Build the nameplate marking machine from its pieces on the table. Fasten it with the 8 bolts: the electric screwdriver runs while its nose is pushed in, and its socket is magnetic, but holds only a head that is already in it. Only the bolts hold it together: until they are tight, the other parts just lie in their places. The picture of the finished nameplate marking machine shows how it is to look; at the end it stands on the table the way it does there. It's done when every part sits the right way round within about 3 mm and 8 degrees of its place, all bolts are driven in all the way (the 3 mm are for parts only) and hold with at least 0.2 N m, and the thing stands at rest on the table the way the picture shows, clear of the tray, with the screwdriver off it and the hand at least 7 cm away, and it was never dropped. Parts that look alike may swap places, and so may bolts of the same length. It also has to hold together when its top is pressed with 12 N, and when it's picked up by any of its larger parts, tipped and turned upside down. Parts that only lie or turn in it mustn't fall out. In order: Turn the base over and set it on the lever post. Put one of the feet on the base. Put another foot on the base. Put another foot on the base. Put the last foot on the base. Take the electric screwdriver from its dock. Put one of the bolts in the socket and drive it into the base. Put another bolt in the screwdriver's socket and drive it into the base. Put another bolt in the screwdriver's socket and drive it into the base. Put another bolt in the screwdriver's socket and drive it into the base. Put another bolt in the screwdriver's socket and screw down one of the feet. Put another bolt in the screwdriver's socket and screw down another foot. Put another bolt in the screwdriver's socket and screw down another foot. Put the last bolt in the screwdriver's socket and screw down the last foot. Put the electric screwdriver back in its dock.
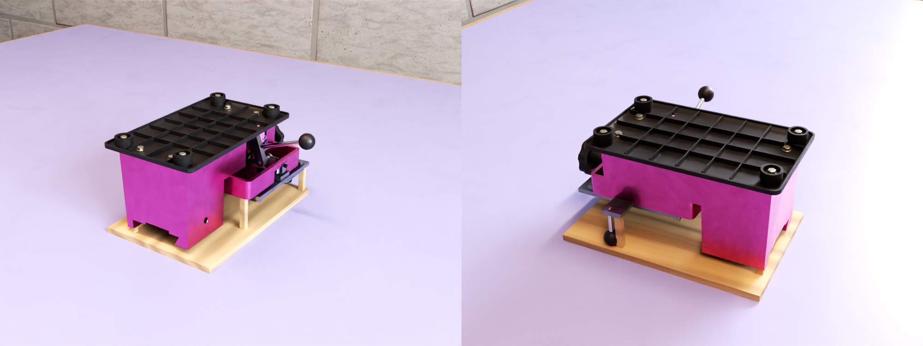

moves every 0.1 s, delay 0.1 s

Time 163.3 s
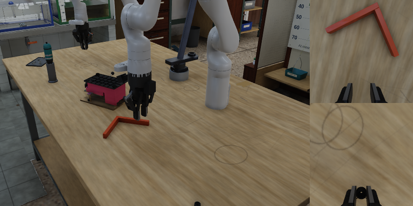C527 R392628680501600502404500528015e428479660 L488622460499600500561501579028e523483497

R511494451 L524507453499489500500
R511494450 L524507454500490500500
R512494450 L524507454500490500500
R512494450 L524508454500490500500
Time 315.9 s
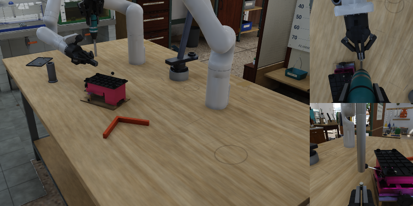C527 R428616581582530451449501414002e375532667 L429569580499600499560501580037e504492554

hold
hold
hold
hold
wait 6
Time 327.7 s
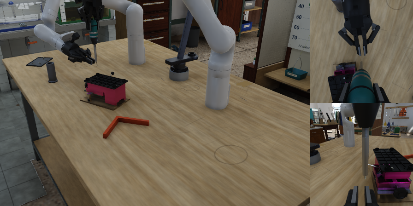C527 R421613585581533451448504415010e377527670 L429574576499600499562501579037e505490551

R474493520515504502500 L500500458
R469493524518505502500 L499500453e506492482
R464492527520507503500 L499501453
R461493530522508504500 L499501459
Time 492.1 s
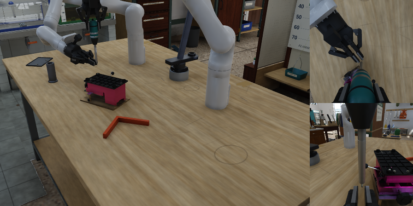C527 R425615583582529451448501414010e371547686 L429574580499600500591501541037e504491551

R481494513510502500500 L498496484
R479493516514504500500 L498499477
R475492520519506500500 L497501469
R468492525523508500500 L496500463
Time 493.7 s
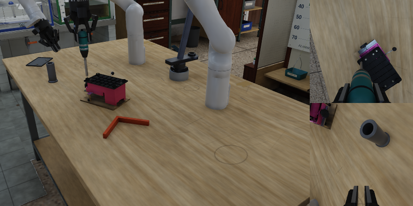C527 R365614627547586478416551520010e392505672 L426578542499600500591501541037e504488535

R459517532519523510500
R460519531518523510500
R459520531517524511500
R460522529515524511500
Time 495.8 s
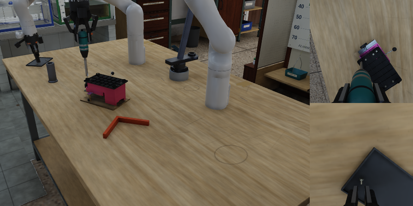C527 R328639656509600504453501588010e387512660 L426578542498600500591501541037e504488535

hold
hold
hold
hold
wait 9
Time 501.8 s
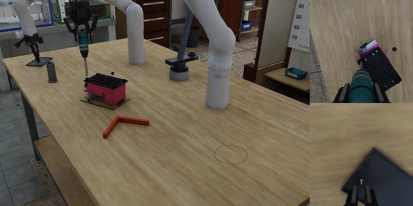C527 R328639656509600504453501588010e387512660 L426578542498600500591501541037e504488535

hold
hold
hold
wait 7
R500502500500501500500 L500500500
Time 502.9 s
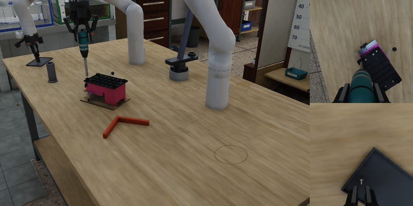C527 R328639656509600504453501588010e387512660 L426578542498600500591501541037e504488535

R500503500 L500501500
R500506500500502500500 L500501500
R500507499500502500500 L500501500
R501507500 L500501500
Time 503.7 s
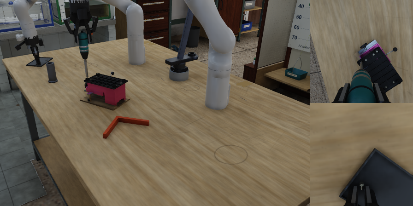C527 R328643656509599504455500589010e386514660 L426579542498600500591501541037e504488535

hold
hold
R500500500
hold
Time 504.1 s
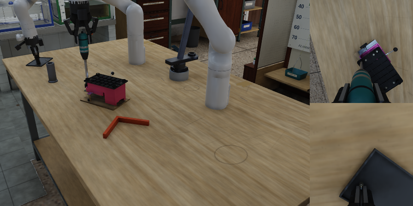C527 R328643656509599504455500589002e386514660 L426580542498600500591501541037e504488535

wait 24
L501500500
hold
hold
L500500500
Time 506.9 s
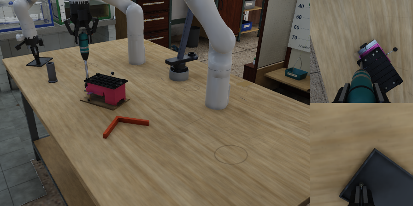C527 R328643656509599504455500589002e385514660 L426580542498600500591501541037e504488535

hold
L500501500
L500501500
L500501500
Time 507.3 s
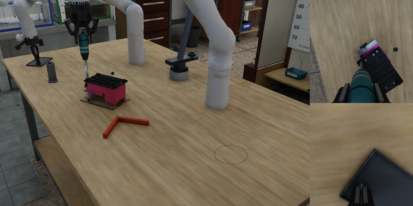C527 R328643656509599504455500589002e385514660 L426580542499600500591501541037e504488535

hold
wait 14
R500497500 L500502500
R500493500 L500504500
R500487500 L500506500
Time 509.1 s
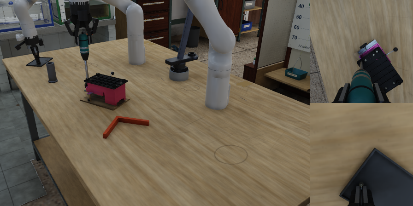C527 R328641656509600504455500589002e386513660 L426581542499600500591501541037e504488535

R502482499499499499500 L500507500
R506480496498497498500
R511482492497494497500 L500506500
R518484486496489494500
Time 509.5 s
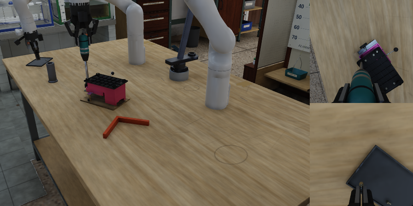C527 R330634654511599502451504587002e389509661 L426581542499600500591501541037e504488535

R524483482494486492500
R529482477491482491500
R534480474488479490500
R538481471486478489500 L500506500
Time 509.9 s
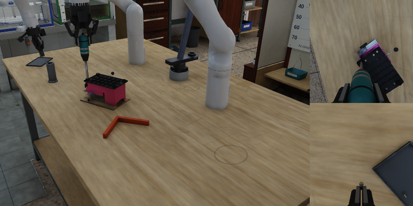C527 R340627646521598496435518574002e391506663 L426581542499600500591501541037e504488535

R540482470485478490500
R540483470484477490500
R540484469483477491500
R540486470482478491500
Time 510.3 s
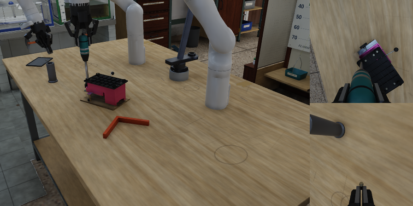C527 R360618631539590483417543537002e393504669 L426582542499600500591501541037e504488535

R541488470480479492500
R541490470479480493500
R541492470479481493500
R540494470478481494500 L499505500
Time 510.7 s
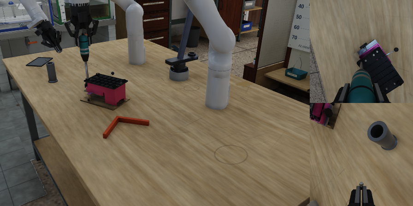C527 R378613618554579473417556497002e392506675 L426582542499600500591501541037e504488535

R539495470477482495500
R539497470476483495500 L500506500
R540499469476484496500
R540502470475485497500
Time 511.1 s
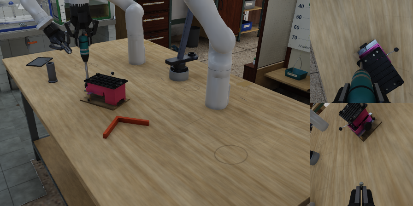C527 R393611606566566465425554461002e389510678 L426582542499600500591501541037e504488535

R539503470474486497500
R539505470474488497500
R540506471473489498500
R537507473474491499500
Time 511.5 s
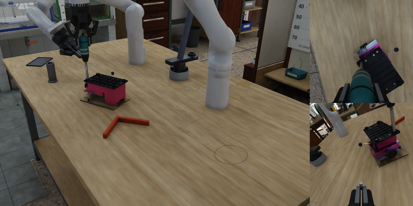C527 R412611592577546456440531427002e379527684 L426582542499600500591501541037e504488535

R534508474476492499500
R529508478479494499500
R523508482483496500500 L500505500
R515507488488498500500
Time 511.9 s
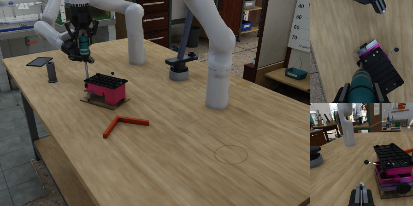C527 R425614583582531452448506415002e372545685 L426582542499600500591501541037e504488535

R510506492493499500500 L500505500
R506504496496499500500
L500505500
R500500500500500500500
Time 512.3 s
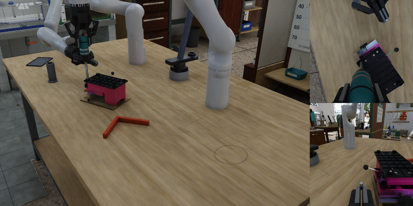C527 R428616581583528451449500414002e370551685 L426582542499600500591501542037e504488535

L500505500
hold
hold
hold
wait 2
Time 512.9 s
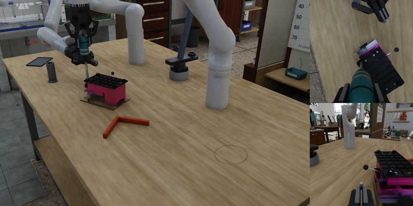C527 R428615581583528451449500414002e370550685 L426582542499600500591501541037e504488535

hold
hold
L500501500
L500497500
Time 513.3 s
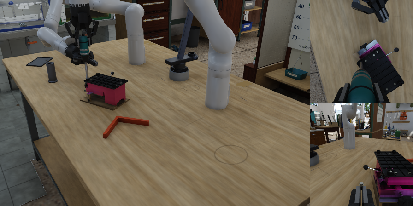C527 R428615581583528451449500414002e370550685 L426582542499600500591501541037e504488535

L500489501
L500482503
L501478509
L502483516
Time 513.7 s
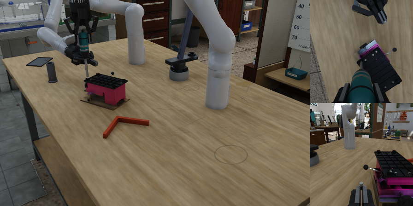C527 R428615581583528451449500414002e370550685 L426577543498600500591502541037e504488535

L503491525
L502491533500499500500
L503491541
L504491546500499500500
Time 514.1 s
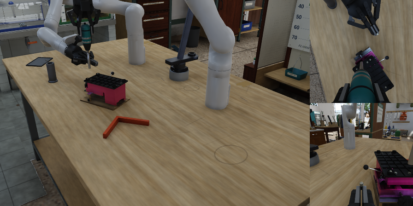C527 R428615581583528451449500414002e370550685 L427573557499600500591501542037e505488540

L504489546
L504490542500499501500
L503492534
L502495528500499500500
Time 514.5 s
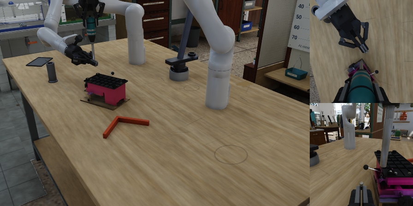C527 R428615581583528451449500414002e370550685 L429569575498600500590502543037e505489548

L501498518
L501501511
L500502505
L500503502
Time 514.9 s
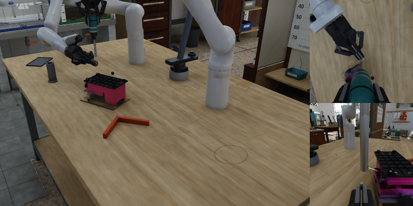C527 R428615581583528451449500414002e370550685 L429569580498600499590502544037e504491551

hold
hold
L500499500
hold
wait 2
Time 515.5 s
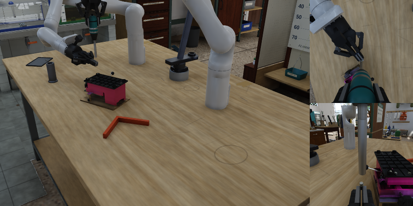C527 R428615581583528451449500414002e370550685 L429570580498600500590502543037e504491551

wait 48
L501501500
L501504500
L501507500
L500508501
L500507501
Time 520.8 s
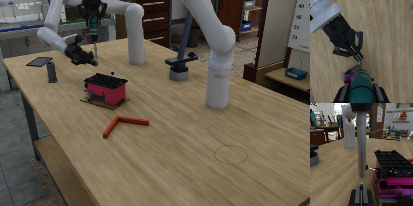C527 R428615581583528451449500414002e370550685 L430572580498600500590502543037e504491551

L500504500
L500502500
L500501500
L500501500
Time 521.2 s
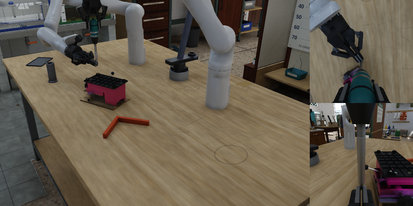C527 R428615581583528451449500414002e370550685 L430575581498600500590502543037e504491551

hold
L500501500
hold
hold
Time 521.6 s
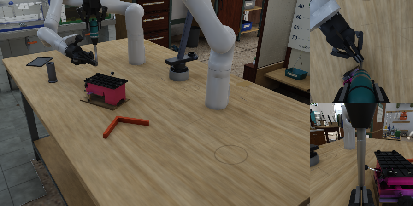C527 R428616581583528451449500414002e370550685 L430575581498600500590502543037e504491551

hold
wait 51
R500500500500500500514
R500500500500500500504
hold
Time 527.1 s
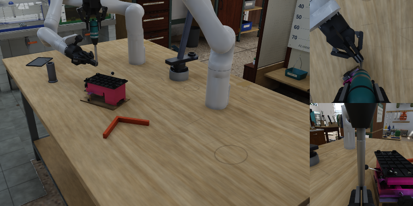C527 R428616581583528451449500414019e370550685 L430575581498600500590502543037e504491551

R497499501 L500498500
R494498503 L500496500
R489497507501500500500 L502493498
R486496510502500500500 L504491495
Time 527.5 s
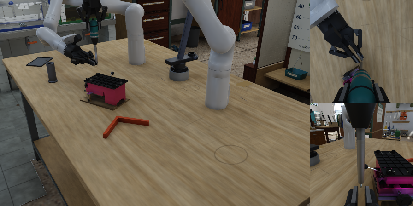C527 R425615582583528451449501414010e371549686 L430574580498600500590502543037e504490551

R484495513505501501500 L509490489
R484494515509501501497 L514490484
R481492519513502501500 L519490477e523483488
R477492524517502502500 L524489470
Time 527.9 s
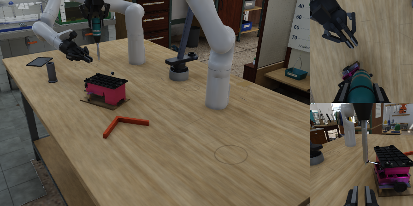C527 R419613588582534453448508415009e373544687 L434571575498600500590502543037e508487548

R472492529520503503500 L528491465
R469492533523504503500 L532493463
R467493536524506504500 L533499462
R466494536524506504500 L533502461
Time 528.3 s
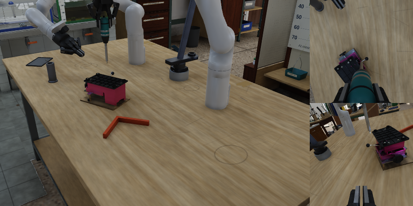C527 R405609602576552462440534427004e382523686 L448568558498600500590502543037e525477538

R465496536524507505500 L531506463
R466499536525507505500 L529508466
R466501536524508506500 L525509471
R466503535523509506500 L520509476
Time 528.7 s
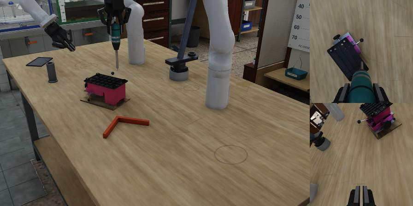C527 R392609616569567473431550447004e387514682 L459572545498600500590502543037e535474533

R465504536523510507500 L514509483
R466505535523510508500 L509509489
R465507536522510509500 L505508495
R464510536522511510500 L502507498
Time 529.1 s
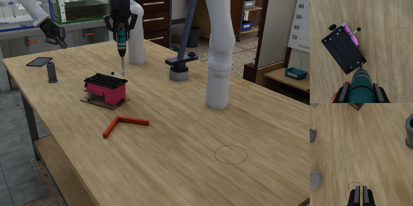C527 R375612633557581489419554480004e391508676 L465576538498600500590502543037e541472531

R465513536521512510500 L500505500
R464513535520512511500
R464516536520512512500
R465517536520513512500
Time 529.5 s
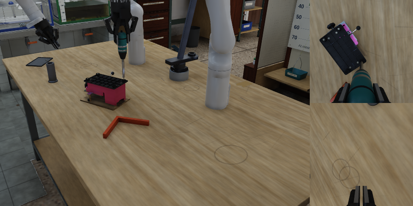C527 R360618649544590506410543511004e390507670 L465578538498600500590502543037e540472531

R465519536519513513500
R465520536518513514500
R467521534516512514500
R470520531514511513500
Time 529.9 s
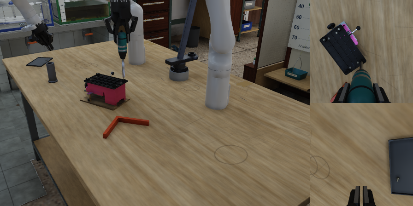C527 R345626664530593522409520537004e388510665 L465578538498600500590502543037e540472531

R475518525511509511500
R480516519509507509500
R486516513506504507500
R492518508504502505500
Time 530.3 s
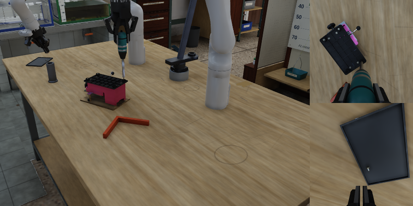C527 R336633674521592532413503549004e386514662 L465578538498600500590502543037e540472531

R496516504
R499514500501500501500
R500507500
R500504499
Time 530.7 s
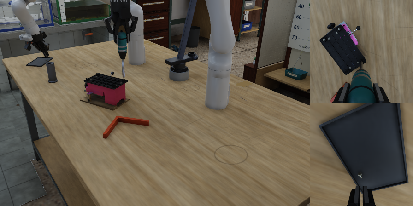C527 R335638675519592533413500550004e384516661 L465578538498600500590502543037e540472531

hold
hold
hold
hold
hold
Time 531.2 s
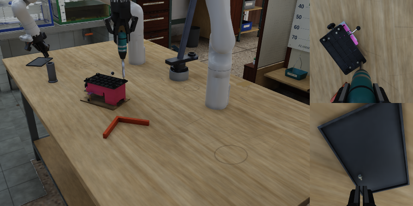C527 R335638675519592533413500550004e384516661 L465578538498600500590502543037e540472531

hold
hold
hold
hold
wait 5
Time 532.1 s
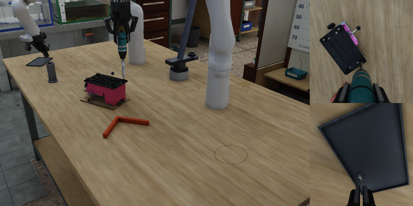C527 R335638675519592533413500550004e384516661 L465578538498600500590502543037e540472531

hold
hold
hold
hold
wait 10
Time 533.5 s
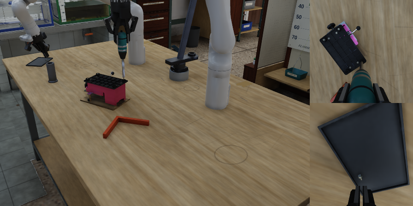C527 R335638675519592533413500550004e384516661 L465578538498600500590502543037e540472531

hold
hold
hold
hold
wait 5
